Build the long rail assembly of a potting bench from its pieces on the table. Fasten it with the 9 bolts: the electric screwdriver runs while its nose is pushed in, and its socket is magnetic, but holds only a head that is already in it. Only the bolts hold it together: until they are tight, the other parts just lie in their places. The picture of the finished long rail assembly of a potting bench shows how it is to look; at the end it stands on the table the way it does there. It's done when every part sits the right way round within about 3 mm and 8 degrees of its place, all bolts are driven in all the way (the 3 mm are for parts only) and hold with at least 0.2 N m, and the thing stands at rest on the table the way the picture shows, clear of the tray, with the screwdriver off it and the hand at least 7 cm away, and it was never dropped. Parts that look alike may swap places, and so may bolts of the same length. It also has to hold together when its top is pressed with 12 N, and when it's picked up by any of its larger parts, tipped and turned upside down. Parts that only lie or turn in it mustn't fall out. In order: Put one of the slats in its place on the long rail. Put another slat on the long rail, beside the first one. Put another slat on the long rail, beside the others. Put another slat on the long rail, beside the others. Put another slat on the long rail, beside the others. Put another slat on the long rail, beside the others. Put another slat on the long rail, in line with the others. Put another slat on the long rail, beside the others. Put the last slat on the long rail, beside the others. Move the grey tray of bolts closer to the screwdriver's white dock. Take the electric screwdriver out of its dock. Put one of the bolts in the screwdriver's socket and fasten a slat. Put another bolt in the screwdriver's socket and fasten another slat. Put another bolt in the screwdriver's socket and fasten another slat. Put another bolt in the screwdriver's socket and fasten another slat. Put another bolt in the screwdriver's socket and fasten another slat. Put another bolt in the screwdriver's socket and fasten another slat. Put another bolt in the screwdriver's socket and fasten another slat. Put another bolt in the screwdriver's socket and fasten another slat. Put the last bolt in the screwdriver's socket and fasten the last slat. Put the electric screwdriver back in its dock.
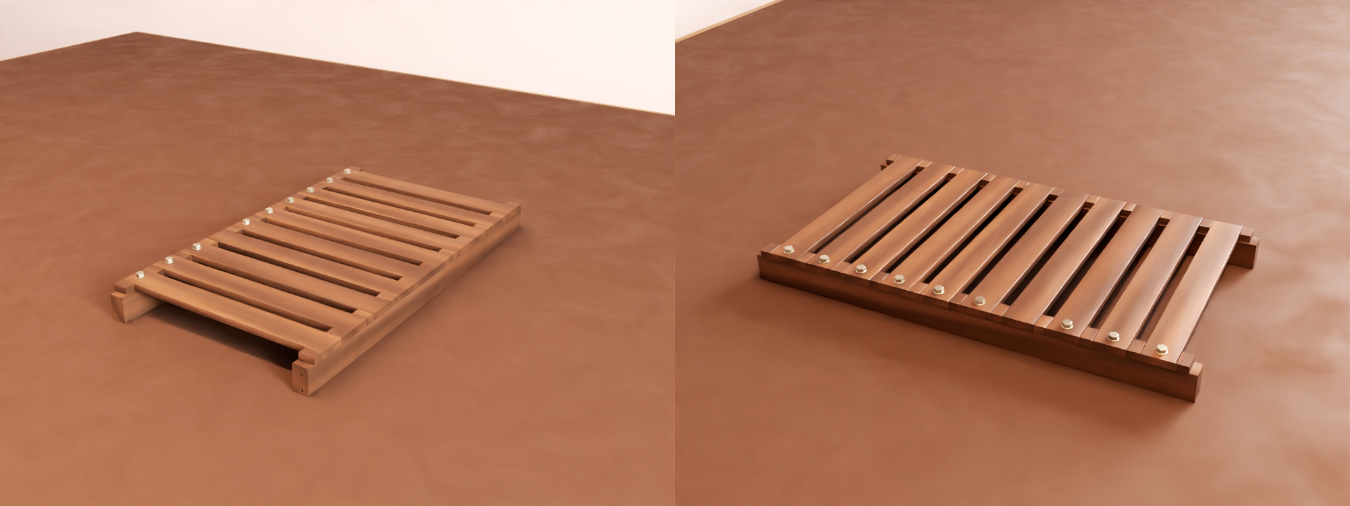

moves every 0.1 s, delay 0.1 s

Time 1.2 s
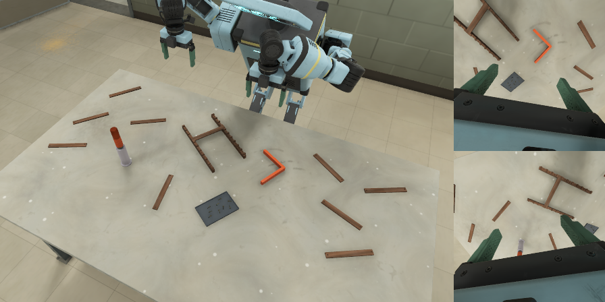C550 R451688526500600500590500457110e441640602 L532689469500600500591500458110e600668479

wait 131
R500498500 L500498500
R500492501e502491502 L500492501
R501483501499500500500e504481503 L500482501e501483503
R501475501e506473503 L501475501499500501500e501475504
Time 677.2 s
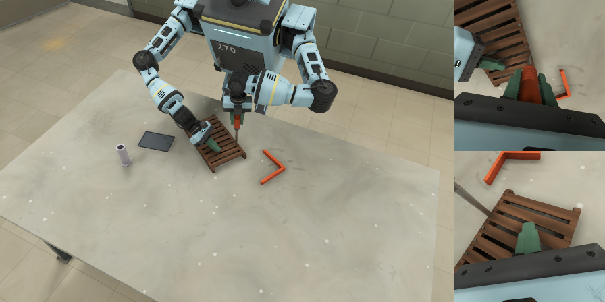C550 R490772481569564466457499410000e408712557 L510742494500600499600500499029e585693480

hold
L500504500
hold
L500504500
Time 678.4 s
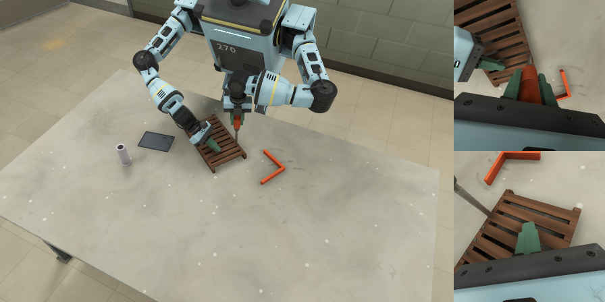C550 R490772481569564466457499410000e408712557 L510742494500600499600500499029e585693480

hold
hold
L500504500
hold
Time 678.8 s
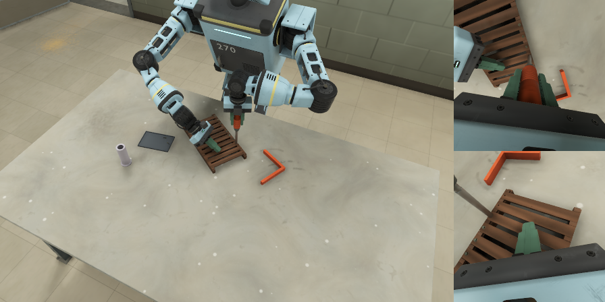C550 R490772481569564466457499410000e408712557 L510742494500600499600500499029e585693480

hold
L500505500
hold
L500504500
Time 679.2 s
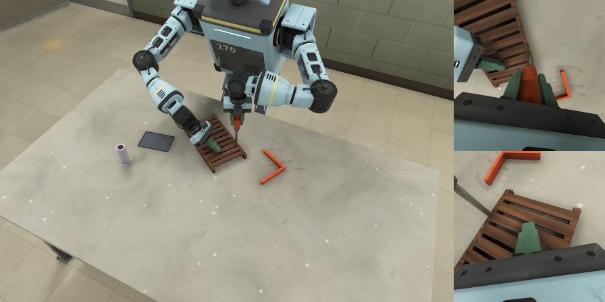C550 R490772481569564466457499410000e408712557 L510743494500600499600500500029e585693480

hold
hold
hold
hold
Le498539509
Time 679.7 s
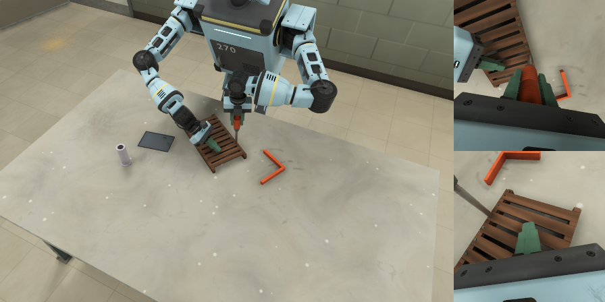C550 R490772481569564466457499410000e408712557 L510743494500600499600500499029e585693480

hold
hold
hold
hold
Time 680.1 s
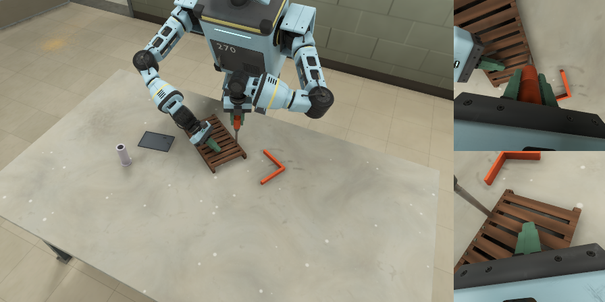C550 R490772481569564466457499410000e408712557 L510743494500600499600500499029e584703482

L500503500
L500502500e501497499
L500499500e501492498
L499496500e501490497
L499493500
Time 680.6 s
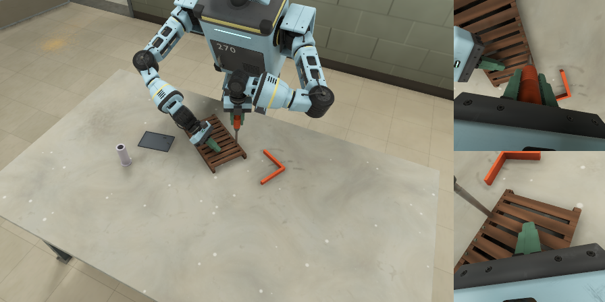C550 R490772481569564466457499410000e408712557 L510742494500600499600500499029e584700481

L499487500
R499504501501500501514 L500484500e500488498
R499501502501500501509 L500487499
R496497503501500502500 L500489499e500487497
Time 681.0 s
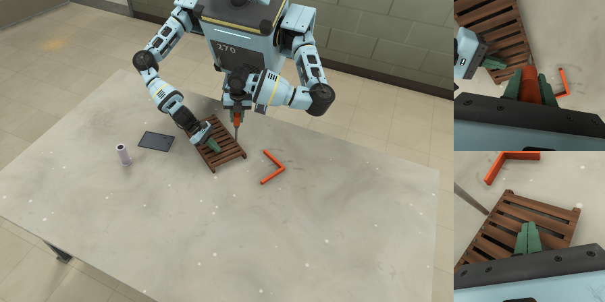C550 R490772481569564466457499410013e407712557 L509737494500600499600500499029e584696480

R490493504502499504500 L500491500e500486497
R482490506502499506500 L500492501
R472492511504499510500 L500495501
R463497516506498513500 L500497500
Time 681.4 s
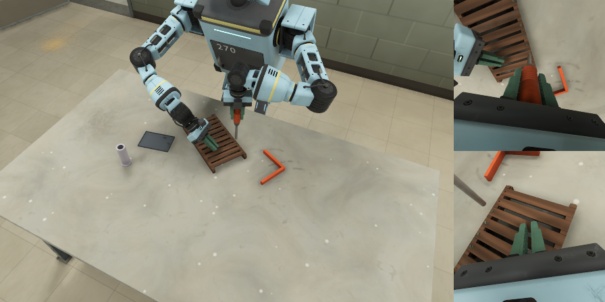C550 R484769483564570469457499410008e402705558 L509733494500600499600500499029e584692480

R456500517506498516500e483472507 L500497500
R452502518507498517500 L500496500
R451502519508498517500 L500496500
R452503521508497518500e489476507 L500497500
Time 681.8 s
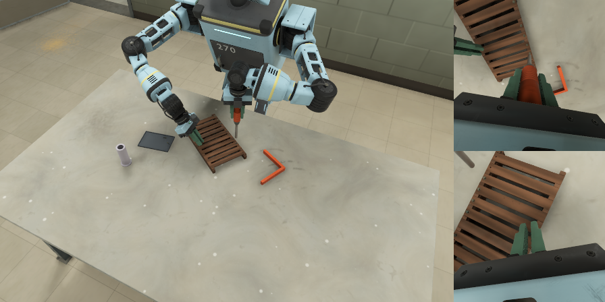C550 R465769490546586478460497408008e395694562 L509732494500600499600500499029e584691479

R452502521508497518500 L500497500
R451502520508497518500 L501497500
R451503521508498517500e493482506 L501497500
R452502520508498517500 L500496500
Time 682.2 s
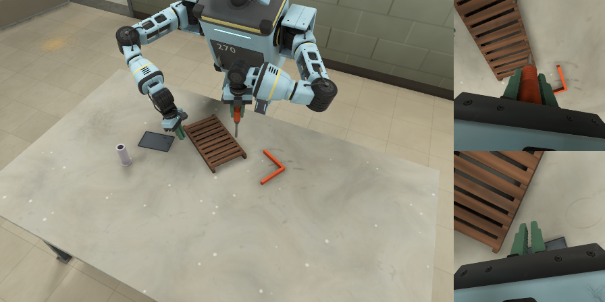C550 R443770499523597489465498406008e391685565 L510731494500600499600500499029e584691479

R457501517507497515500
R465501514506498512500 L500497500
R475501510505499509500
R485500507503499506500 L500498500
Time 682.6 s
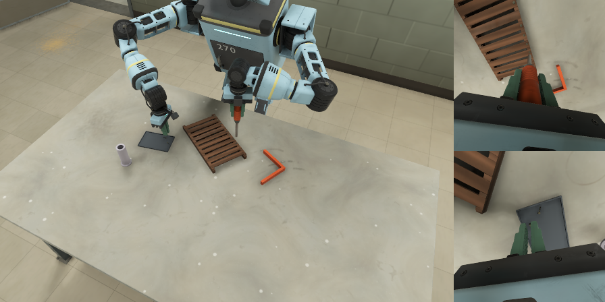C550 R426770506503600499467500405008e390681567 L510730494500600499600500499029e584690479

R493500503
hold
hold
hold
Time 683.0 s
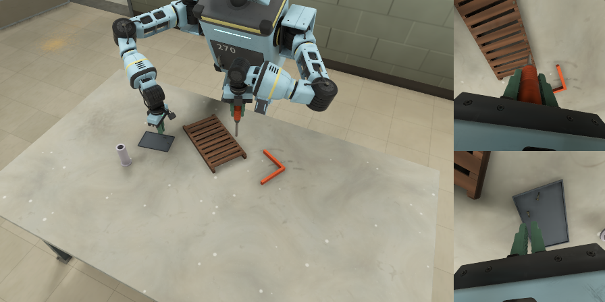C550 R423770507499600501468500405008e389681567 L510730494500600499600500499029e584690479

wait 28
R500502500
R500505500
R500509499e503502496
R500512499
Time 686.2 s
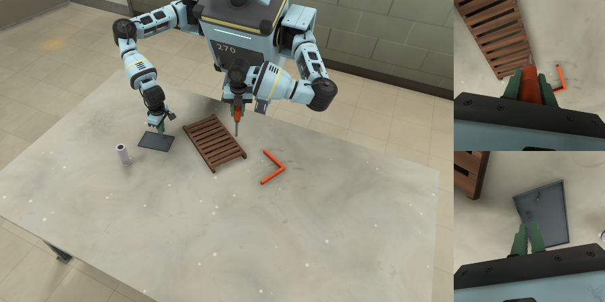C550 R423771507499600501468500405008e390682566 L510730494500600499600500499029e584690479

R501514498 L500499500
R501515499
R500512499
R500510499
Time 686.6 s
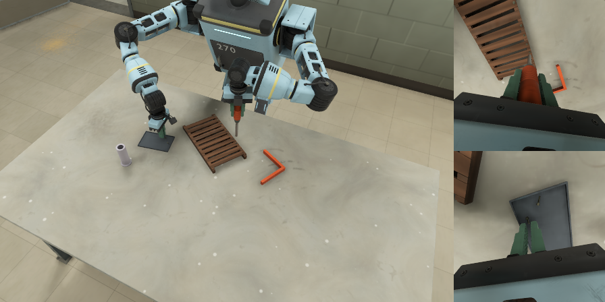C550 R423777507499600501468501405008e391685565 L510730494500600499600500499029e584690479

R501506499
R500504500
hold
hold
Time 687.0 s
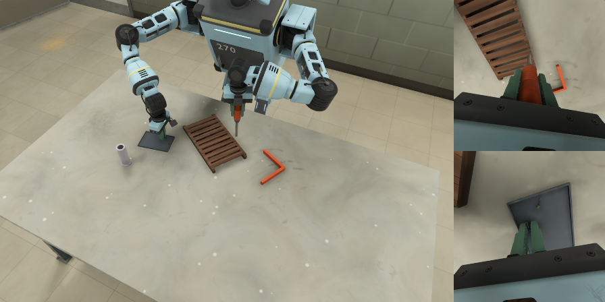C550 R424779506499600500468500405007e392686565 L510729494500600499600500499029e584690479

R500503501500500500492
hold
hold
R500503501501500500500
hold
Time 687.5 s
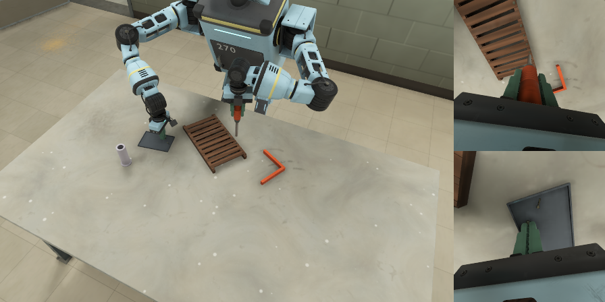C550 R424779506499600500468500405002e391686565 L510730494500600499600500499029e584690479

hold
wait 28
R500501501 L499499499501501501500
R499497501 L496500494502502503500
R501492500500500499500 L492500488503504507500
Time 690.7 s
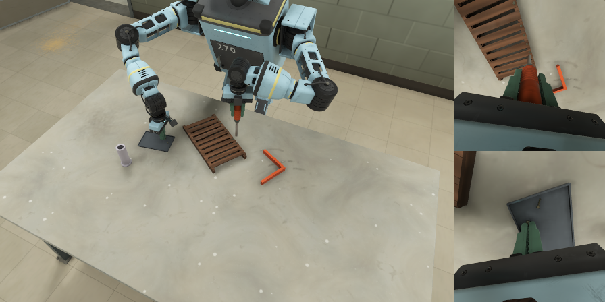C550 R424779507499600501468500405002e391686565 L509729493498600500600502498029e584690479

R505485495499501498500 L487499481504507512500
R511482490498501495500 L482499475505510517500e516506504
R520481483496502491500 L479498469507512521500
R528482477494503488500e503499495 L477497465507513524500
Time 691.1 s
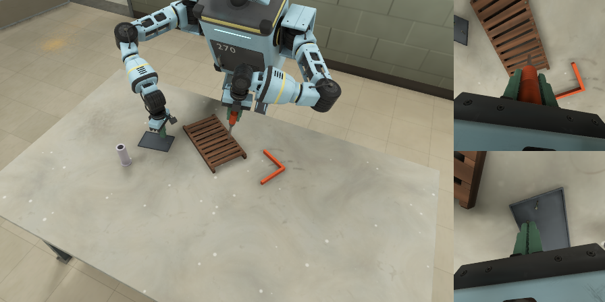C550 R427773504505600498467500406002e391684565 L503729484479597509597522487029e590693481

R535486471493503484500 L476497462506513526500
R538488467492503482500 L476498463505512526500
R539489466492504481500e510515491 L476499467504510523500
R538490467492504481500 L478502474503508519500
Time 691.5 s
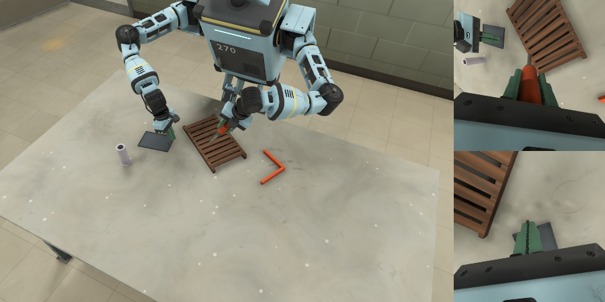C550 R442767491528595488462499407002e395688561 L493729468448582524578557473029e590701483

R534490469493504483500 L481503483502506514500
R529493475495503486500 L486506491501504509500
R520494482496502490500 L490504497500502505500
R512497490497501494500 L494503501
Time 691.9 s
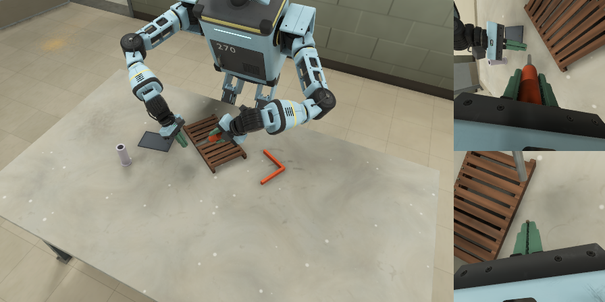C550 R456763478548585478458500409002e399695558 L486731461437571531564570469029e585706483

R506498496498501497500
L500501501
hold
hold
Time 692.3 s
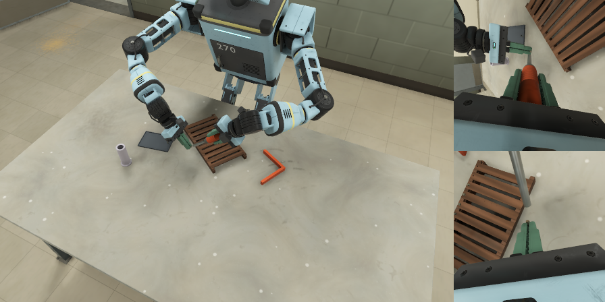C550 R459762477551582475457500410002e399696558 L484732462436571531563571469029e585706483

hold
hold
hold
hold
hold
L500499500
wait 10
L499502502
L497505504
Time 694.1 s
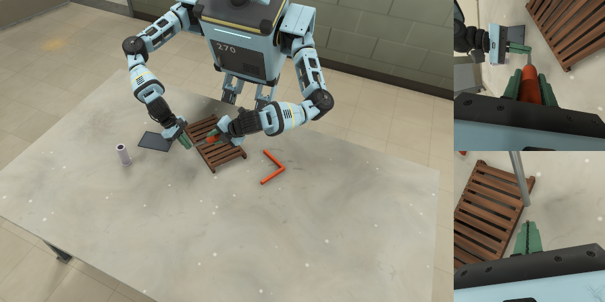C550 R459762477551582476457500410002e399696558 L484732462436571531563571469029e585706483

L495508506
L494508507
L495507506
L496506504
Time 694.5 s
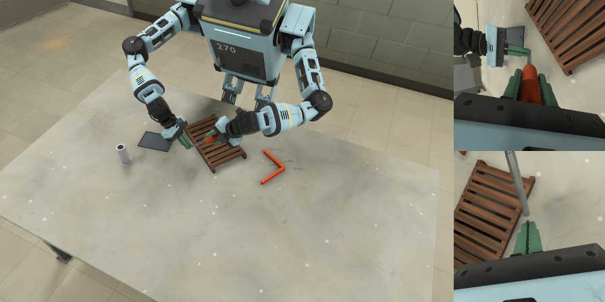C550 R459762477551582476457500410002e399696558 L482735465436571531563571469029e584708484

L497504503
L498502502
L500501502
L501500502
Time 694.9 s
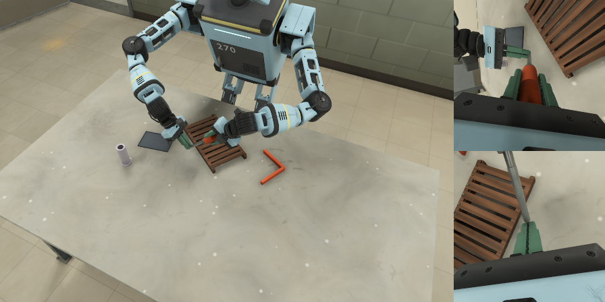C550 R459762477551582476457500410002e399696558 L481737466436571530563571469029e584709484

L501501501
R500499499 L501501499
L500501498
R500499500 L499499498
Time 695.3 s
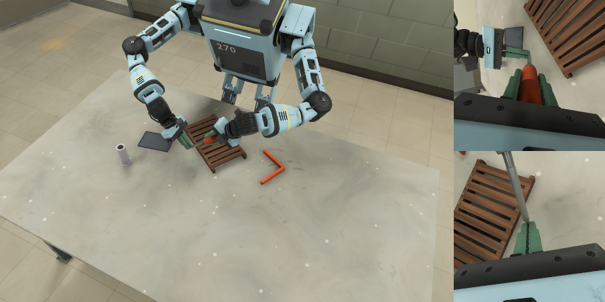C550 R458762477551582476457500410002e400696558 L481737465436571531563571469029e584709484

L498498499
L498498499
L498498500
L499498502
